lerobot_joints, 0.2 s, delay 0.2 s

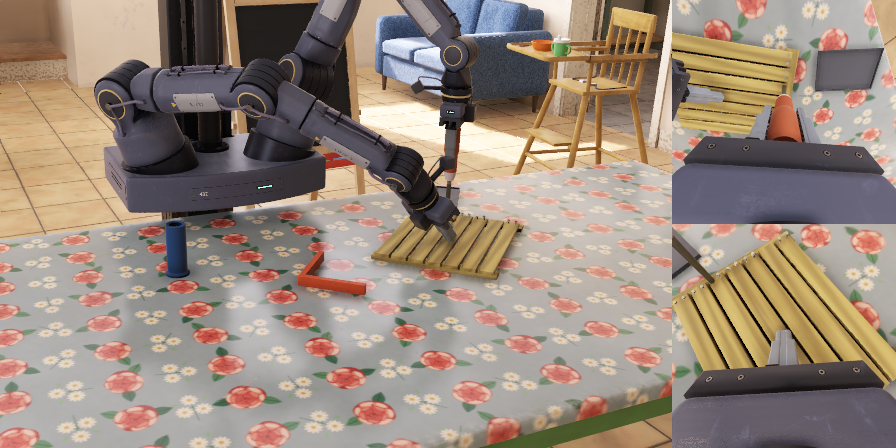R joints -37 94 14 41 12 41 105, 443 376 791, -15 63 -76, 97 24 1, 0. L joints 15 11 -30 112 -13 46 12, 301 461 922, -1 0 -100, -73 68 1, 34. Torso joints 507. Base. Camera 1851 -559 1446, -84 40 -36, 42 91 2
{"right_j1.pos": -37.2, "right_j2.pos": 94.4, "right_j3.pos": 13.5, "right_j4.pos": 40.6, "right_j5.pos": 11.7, "right_j6.pos": 41.1, "right_j7.pos": 104.8, "right_grip.pos": 0, "left_j1.pos": 14.8, "left_j2.pos": 11.0, "left_j3.pos": -29.9, "left_j4.pos": 111.7, "left_j5.pos": -13.1, "left_j6.pos": 45.7, "left_j7.pos": 11.6, "left_grip.pos": 31, "t1.pos": 507.4, "forward.pos": 0.0, "left.pos": 0.0, "turn_left.pos": 0.0}

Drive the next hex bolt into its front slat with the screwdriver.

{"right_j1.pos": -37.3, "right_j2.pos": 94.8, "right_j3.pos": 13.3, "right_j4.pos": 40.3, "right_j5.pos": 11.6, "right_j6.pos": 41.3, "right_j7.pos": 105.0, "right_grip.pos": 0, "left_j1.pos": 15.1, "left_j2.pos": 11.5, "left_j3.pos": -29.9, "left_j4.pos": 112.0, "left_j5.pos": -12.8, "left_j6.pos": 44.8, "left_j7.pos": 11.2, "left_grip.pos": 0, "t1.pos": 506.7, "forward.pos": -0.1, "left.pos": 0.2, "turn_left.pos": 0.0}
